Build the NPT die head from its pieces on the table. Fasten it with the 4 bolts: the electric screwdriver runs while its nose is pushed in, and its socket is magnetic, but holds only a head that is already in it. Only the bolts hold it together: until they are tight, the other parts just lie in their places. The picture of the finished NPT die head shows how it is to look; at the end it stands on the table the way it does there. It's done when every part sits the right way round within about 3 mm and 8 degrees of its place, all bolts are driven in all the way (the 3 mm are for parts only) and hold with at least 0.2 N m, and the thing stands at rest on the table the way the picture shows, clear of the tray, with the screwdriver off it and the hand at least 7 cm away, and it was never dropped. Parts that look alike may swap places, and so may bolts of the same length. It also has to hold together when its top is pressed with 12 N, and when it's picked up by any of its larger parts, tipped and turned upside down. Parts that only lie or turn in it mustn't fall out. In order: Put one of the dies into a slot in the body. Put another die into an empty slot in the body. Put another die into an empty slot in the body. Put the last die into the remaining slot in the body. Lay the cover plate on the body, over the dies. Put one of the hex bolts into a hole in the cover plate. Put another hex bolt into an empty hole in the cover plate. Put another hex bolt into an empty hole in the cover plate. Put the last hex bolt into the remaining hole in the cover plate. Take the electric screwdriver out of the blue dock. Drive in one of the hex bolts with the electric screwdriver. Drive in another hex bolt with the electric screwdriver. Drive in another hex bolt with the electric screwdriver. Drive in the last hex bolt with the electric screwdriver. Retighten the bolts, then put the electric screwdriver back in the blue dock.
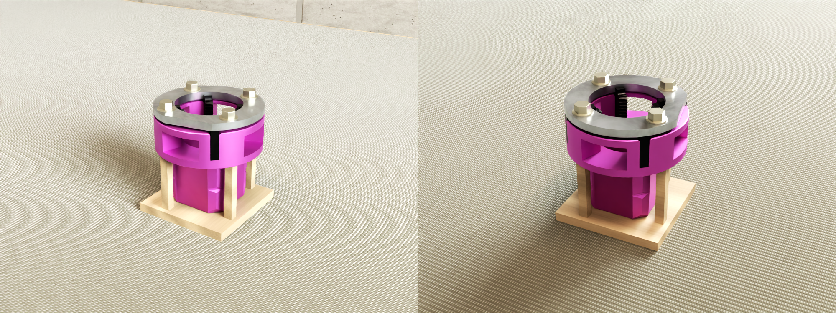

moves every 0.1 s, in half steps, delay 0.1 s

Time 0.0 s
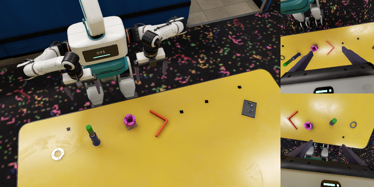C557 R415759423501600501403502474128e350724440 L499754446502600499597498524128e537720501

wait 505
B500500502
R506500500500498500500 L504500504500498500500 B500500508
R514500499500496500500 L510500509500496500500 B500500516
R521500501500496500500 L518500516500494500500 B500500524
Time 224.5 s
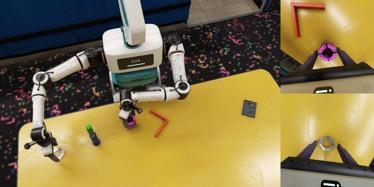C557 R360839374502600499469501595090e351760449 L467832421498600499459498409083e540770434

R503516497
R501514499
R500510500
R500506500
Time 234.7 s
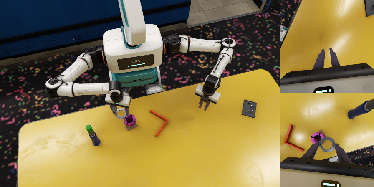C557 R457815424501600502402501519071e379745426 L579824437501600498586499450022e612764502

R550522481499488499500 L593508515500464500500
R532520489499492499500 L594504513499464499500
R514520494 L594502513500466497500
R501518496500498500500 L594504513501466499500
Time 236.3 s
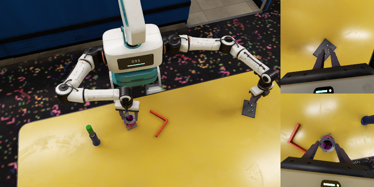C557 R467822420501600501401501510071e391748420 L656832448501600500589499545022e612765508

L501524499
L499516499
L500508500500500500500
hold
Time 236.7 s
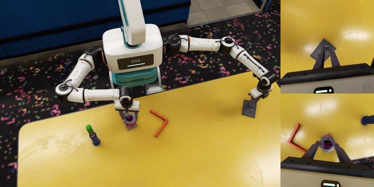C557 R467822420501600501401501510071e391748420 L657837447502600500589498546022e612766507

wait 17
R500500500
R499504501
R499506501500502500500
R500508500
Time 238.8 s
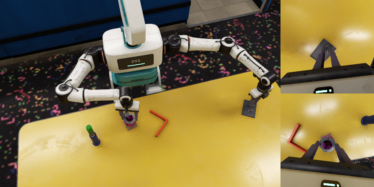C557 R467823420501600501401501510071e391749420 L657837447502600500589498546022e612766507

R499508499
hold
R497502500
R497502500
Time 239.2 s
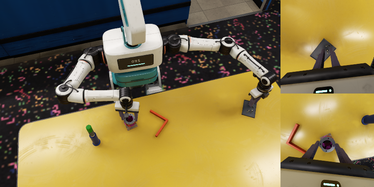C557 R466824420501600501401501511071e391749420 L657837447502600500589498546022e612766507

R499504501
hold
R500502500
R501502501
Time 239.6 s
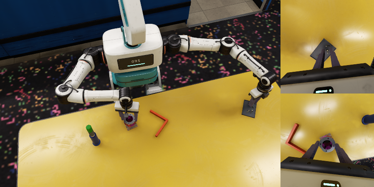C557 R466825421501600501401501511071e391750420 L657837447502600500589498546022e612766507

R501502501
R499502501
hold
R500502500
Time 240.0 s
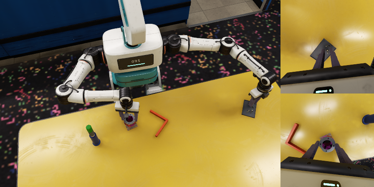C557 R466826421501600501401501511071e391750420 L657837447502600500589498546022e612766507

R500502500
hold
hold
hold
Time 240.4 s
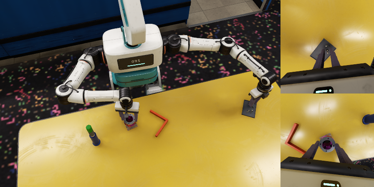C557 R466826421501600501401501511071e391750420 L657837447502600500589498546022e612766507

hold
hold
hold
hold
R500500500500500500514
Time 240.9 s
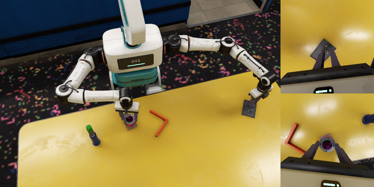C557 R466826421501600501401501511071e391750420 L657837447502600500589498546022e612766507

R500500500500500500512
hold
hold
hold
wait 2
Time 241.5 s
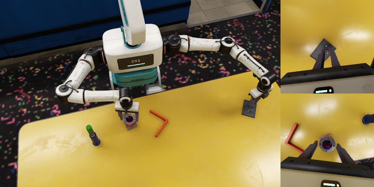C557 R466826421501600501401501511083e391750420 L657837447502600500589498546022e612766507

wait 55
R500498500
R500490500
R500482500500504497507
R496478499500512489500
R492480500502520480500
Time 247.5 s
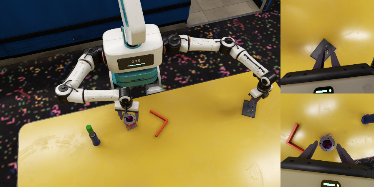C557 R466824421502600501401502512083e390749420 L657837447502600500589498546022e612766507

R487484502504532469500e417510537
R485492502507544460500
R483500501512550454500
R482506499518552451500
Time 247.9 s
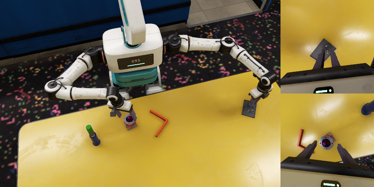C557 R464820421525597500410523536090e372752428 L657837447502600500589498546022e612765507

R479506499522550450500
R476504502526548448500
R476502505532544448500
R476500505536540449500
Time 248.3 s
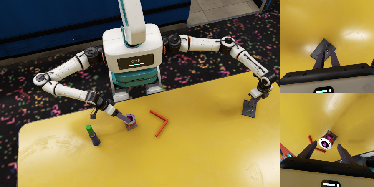C557 R460821421560580498445543571090e350763451 L657837447502600500589498546022e612765507

R476500500539538449500
R474500498542534449500
R474498498545528452500
R479498499542522454500
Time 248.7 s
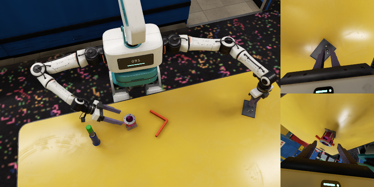C557 R454820421586551496485532594090e341765471 L657837448502600500589498546022e612765507

R489500498535516462500
R499504499527512471500
R508506500518508481500
R513508498508504491500
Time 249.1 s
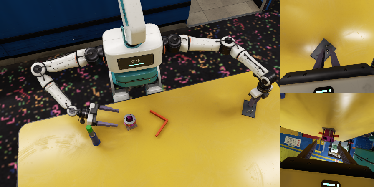C557 R451821420597525494505506600090e340767473 L657837447502600500589498546022e612765507

R514506499503500497500
R510504501
hold
hold
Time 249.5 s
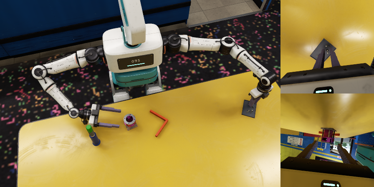C557 R453822420597522493506502600090e341768470 L657837447502600500589498546022e612765507

hold
hold
hold
R501500499
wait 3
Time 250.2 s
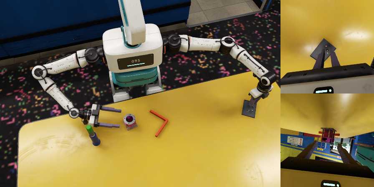C557 R453822420597522494506502600090e341768470 L657837447502600500589498546022e612765507

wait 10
R503500500
R506502500
R513506501
R521508501
R527508500
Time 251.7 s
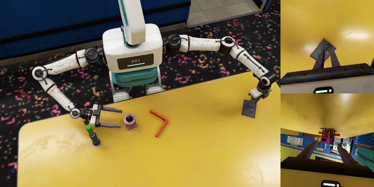C557 R456823420597522494506502600090e342769469 L657837447502600500589498546022e612765507

R530506500
R533508500
R533508500e512510473
R528508499 Le500498500
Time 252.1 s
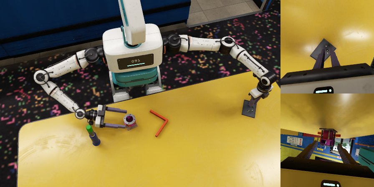C557 R463825420597522494506502600090e344772464 L657837447502600500589498546022e612765507

R524504498
R520506499
R517506499
R511504500
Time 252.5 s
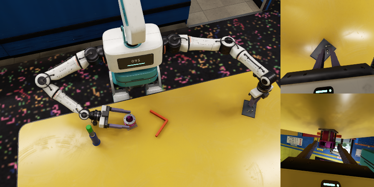C557 R468826420597522494506502600090e346773459 L657837448502600500589498546022e612765507

R510502501
R507502498
R504502498
hold
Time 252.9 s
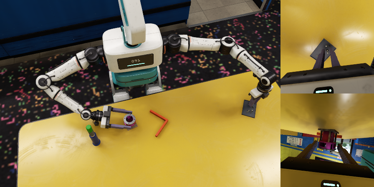C557 R470827420597522494506502600090e347774458 L657837447502600500589498546022e612765507

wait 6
R500500500500500500492
hold
hold
hold
R500500500500500500496
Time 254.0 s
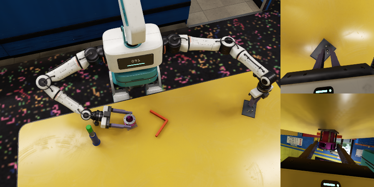C557 R470827420597522494506502600082e347774457 L657837447502600500589498546022e612765507

hold
R500500500500500500497
hold
R500500500500500500497
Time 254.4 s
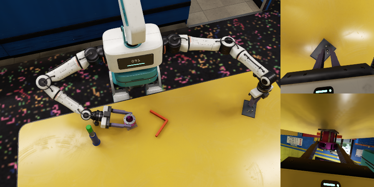C557 R470827420597522494506502600075e347774457 L657837447502600500589498546022e612765507

hold
R500500500500500500493
hold
hold
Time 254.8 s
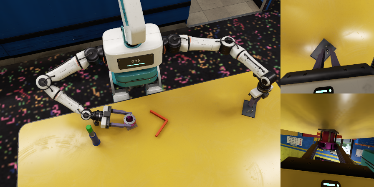C557 R470827420597522494506502600072e347774457 L657837447502600500589498546022e612765507

hold
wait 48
L500500500500500500495
L499502499
L499508499500502500500
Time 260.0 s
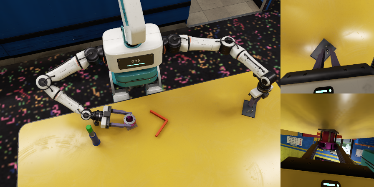C557 R470827420597522494506502600072e347774457 L657837447502600500589498546022e612765507

L499514501500502500505
L500518503500502500500
L501518501
L500516500
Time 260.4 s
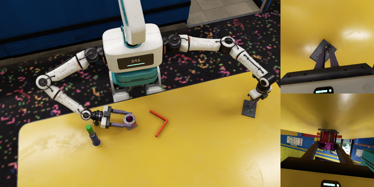C557 R470827420597522494506502600072e347774457 L657840448502600500589498545017e612766507

L500512500
L500508500
L500504500
hold
hold
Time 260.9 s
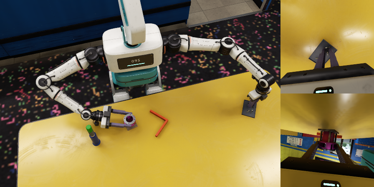C557 R470827420597522494506502600072e347774457 L657842448502600500589498545017e612766507

hold
hold
hold
hold
hold
L500502500500500500483
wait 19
L500496500
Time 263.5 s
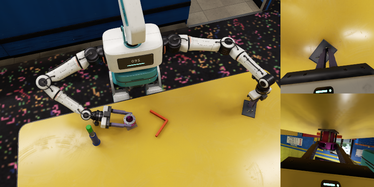C557 R470827420597522494506502600072e347774457 L657842448502600500589498545011e612766507

L500486500
L496472499
L487462499500498503500
L469458496500494508500
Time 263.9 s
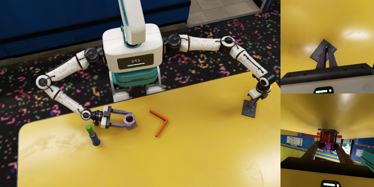C557 R470827420597522494506502600072e347774457 L656838448502600500589498545011e612766508

L447460492500490511500
L426472489499486516500
L407484485501484520500
L399492486501484523500
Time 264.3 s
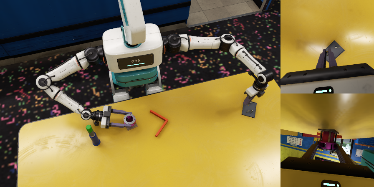C557 R470827420597522494506502600072e347774457 L642831446493600499585507553011e612764511

L398492487500482524500
L396492486502482524500
L395490484504482525500
L393490483504482525500
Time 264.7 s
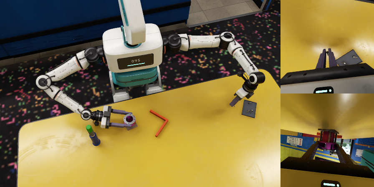C557 R470827420597522494506502600072e347774457 L619829443477597499575519564011e612763514

L395490484502482524500
L396488486504482522500
L399486486505482524500
L398486487507484525500
